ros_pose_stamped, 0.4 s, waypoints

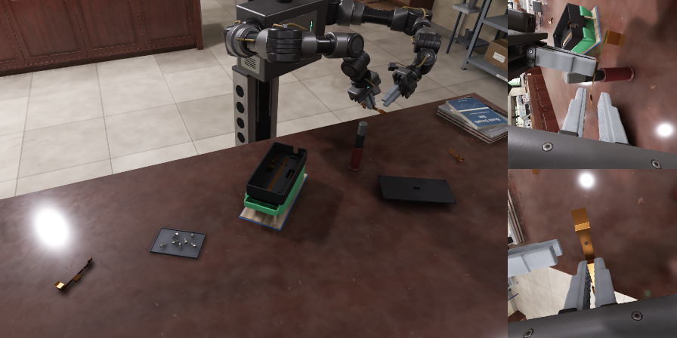R 526 -6 207, 15 48 -86, -8 -87 -50, 7. L 560 39 220, -7 -87 -49, 14 48 -87, 16. Base. Camera 1165 -1140 922, -58 51 -64, 66 75 0
right_pose: {position: {x: 0.5264, y: -0.0059, z: 0.2071}, orientation: {x: -0.963, y: 0.056, z: -0.065, w: 0.254}}
right_gripper: {position: 0.0070}
left_pose: {position: {x: 0.5599, y: 0.0386, z: 0.2199}, orientation: {x: 0.080, y: 0.860, z: -0.504, w: 0.005}}
left_gripper: {position: 0.0162}
base: {forward: 0.0000, left: 0.0000, turn_left: 0.000}

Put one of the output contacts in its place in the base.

right_pose: {position: {x: 0.5265, y: -0.0061, z: 0.2069}, orientation: {x: -0.963, y: 0.056, z: -0.065, w: 0.254}}
right_gripper: {position: 0.0000}
left_pose: {position: {x: 0.5610, y: 0.0452, z: 0.2241}, orientation: {x: 0.080, y: 0.860, z: -0.504, w: 0.005}}
base: {forward: -0.0001, left: 0.0000, turn_left: 0.000}
